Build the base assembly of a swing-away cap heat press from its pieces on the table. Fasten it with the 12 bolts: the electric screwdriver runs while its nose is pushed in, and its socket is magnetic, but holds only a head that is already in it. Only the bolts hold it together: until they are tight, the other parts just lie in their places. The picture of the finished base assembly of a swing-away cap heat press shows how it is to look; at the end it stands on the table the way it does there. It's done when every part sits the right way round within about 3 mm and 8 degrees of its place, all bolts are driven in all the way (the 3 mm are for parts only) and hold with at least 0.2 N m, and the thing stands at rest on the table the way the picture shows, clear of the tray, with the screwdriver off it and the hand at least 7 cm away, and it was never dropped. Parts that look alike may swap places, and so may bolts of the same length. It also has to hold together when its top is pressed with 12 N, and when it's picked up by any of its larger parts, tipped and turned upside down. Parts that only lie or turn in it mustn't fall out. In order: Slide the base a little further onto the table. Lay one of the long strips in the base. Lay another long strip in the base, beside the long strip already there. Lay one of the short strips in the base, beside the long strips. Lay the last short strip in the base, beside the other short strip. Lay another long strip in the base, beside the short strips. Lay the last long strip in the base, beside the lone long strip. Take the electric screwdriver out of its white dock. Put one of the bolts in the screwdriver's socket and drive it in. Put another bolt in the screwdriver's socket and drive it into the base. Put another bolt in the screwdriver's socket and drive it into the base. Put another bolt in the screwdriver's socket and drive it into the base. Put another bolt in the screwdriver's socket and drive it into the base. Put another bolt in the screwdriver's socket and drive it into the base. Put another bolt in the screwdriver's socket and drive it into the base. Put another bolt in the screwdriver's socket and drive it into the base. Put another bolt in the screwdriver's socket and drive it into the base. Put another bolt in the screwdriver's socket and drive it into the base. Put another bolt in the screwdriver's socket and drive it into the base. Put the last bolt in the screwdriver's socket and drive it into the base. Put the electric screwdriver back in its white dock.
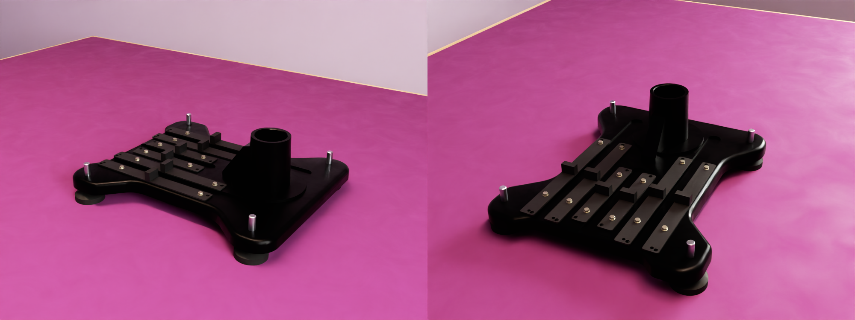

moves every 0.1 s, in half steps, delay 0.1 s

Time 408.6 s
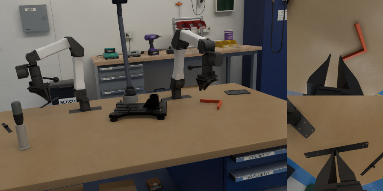C514 R362592615505599509476510404006 L576595620500600500587500549024

R601486403497452500500
R611492407496450501500
R617490422497450500500
R624488437497450500500
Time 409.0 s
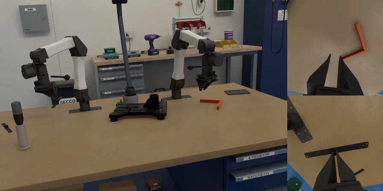C514 R380591600501600509509509401006 L576595620500600499587500549024

R630486453497452500500
R637486469499450499500
R642486481499452499500
R643488494499452499500
